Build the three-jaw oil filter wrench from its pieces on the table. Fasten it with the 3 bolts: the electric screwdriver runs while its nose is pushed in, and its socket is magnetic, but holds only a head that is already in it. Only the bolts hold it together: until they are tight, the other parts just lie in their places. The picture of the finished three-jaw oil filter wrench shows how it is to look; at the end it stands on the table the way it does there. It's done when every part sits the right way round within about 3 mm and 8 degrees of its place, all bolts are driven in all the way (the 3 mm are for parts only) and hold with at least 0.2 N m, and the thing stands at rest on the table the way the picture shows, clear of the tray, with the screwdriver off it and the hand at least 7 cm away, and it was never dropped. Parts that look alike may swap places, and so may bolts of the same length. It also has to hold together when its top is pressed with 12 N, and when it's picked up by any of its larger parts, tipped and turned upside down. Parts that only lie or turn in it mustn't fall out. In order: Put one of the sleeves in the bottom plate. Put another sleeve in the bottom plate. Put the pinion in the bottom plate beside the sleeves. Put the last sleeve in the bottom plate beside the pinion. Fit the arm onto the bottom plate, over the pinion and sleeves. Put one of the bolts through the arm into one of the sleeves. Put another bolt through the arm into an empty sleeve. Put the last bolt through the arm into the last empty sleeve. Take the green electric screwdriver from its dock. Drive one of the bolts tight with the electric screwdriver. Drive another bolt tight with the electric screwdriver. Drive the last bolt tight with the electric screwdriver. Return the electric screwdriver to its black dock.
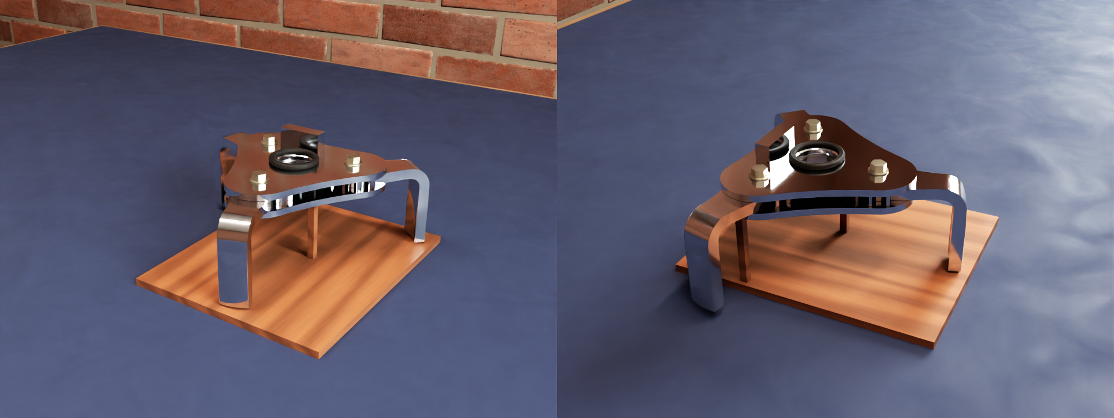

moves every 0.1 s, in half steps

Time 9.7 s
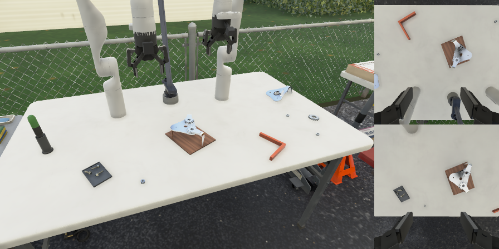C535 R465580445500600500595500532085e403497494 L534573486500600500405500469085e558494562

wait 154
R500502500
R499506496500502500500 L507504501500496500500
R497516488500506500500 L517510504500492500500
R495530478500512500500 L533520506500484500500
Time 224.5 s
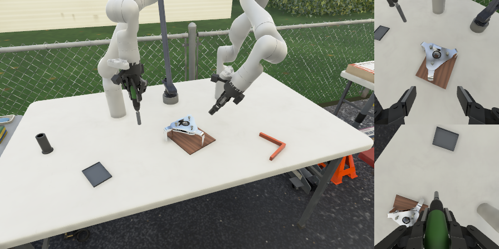C535 R447607451499600500412499547030e459513527 L527619449452584524545500589075e566519501

R605500514501494497500e535528523
R604500512499494498500
R604502512500494500500
R605502509500494500500
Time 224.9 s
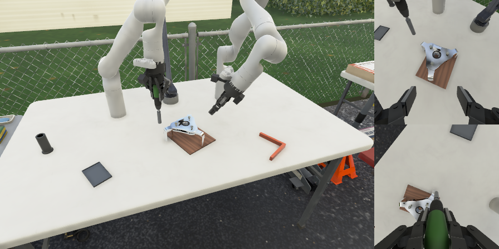C535 R469607453499600500410499544030e466520531 L527619449452584524545500589075e566519501

R606500507499492498500e536532503
R603500508501494497500
R599502510501494497500
R590504509499494498500
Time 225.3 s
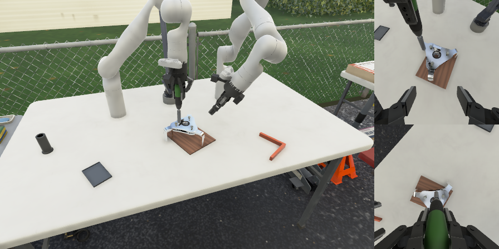C535 R491608455499600500408499539030e473527532 L527619449452584524545500589075e566519501

R578506507499494498500e526528494
R561510506
R542512502
R522510500
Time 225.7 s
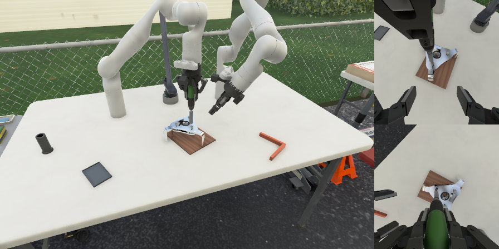C535 R503610457499600500407500537030e478532531 L527619449452584524545500589075e566519501

R508508499
R502504499
R500500500500498500500
R500498500
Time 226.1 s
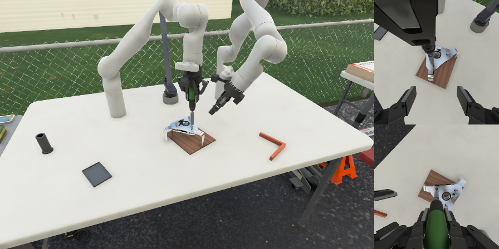C535 R503611457500600500407500537030e479533531 L527619449452584524545500589075e567519501

hold
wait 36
R500502500
R500508500
R498514501
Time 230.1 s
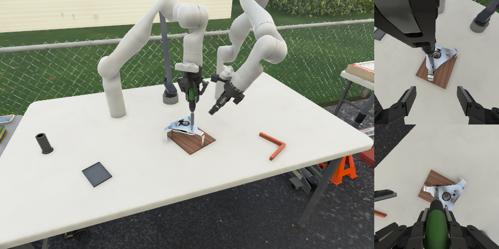C535 R503612457500600500407500537030e479533531 L527619449452584524545500589075e566519501

R498514501498500501500
R498512501
R501512502
R500514500
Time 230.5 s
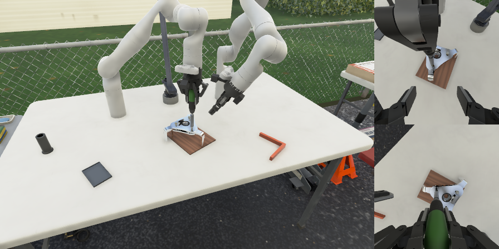C535 R503614457500600499407500537030e479533532 L527619449452584524545500589075e566519501

R500516500
hold
R500512500
R499512498
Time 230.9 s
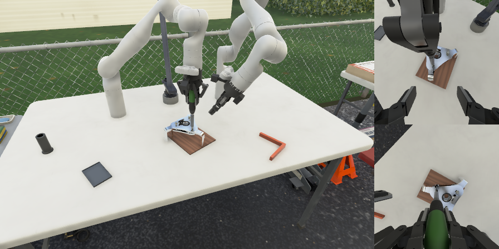C535 R503615457500600500407500536030e479534531 L527619449452584524545500589075e566519501

R499514498
hold
hold
hold
R499514498
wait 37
R499514496
R500514496
